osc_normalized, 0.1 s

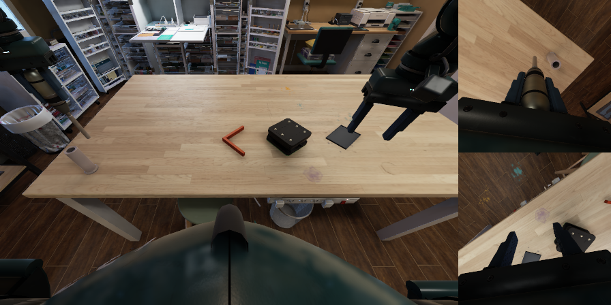R 390 -318 1041, 0 0 -100, 34 94 0, 62. L 493 455 1067, 0 0 -100, -34 94 0, 33. Base. Head 0 48. Camera 108 0 1279, 67 0 -74, 0 -100 0

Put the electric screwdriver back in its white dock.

[0.000, 0.000, 0.000, 0.000, 0.000, 0.000, -0.13, 0.000, 0.000, 0.000, 0.000, 0.000, 0.000, 1.00, -0.012, 0.042, 0.000, 0.000, 0.000]
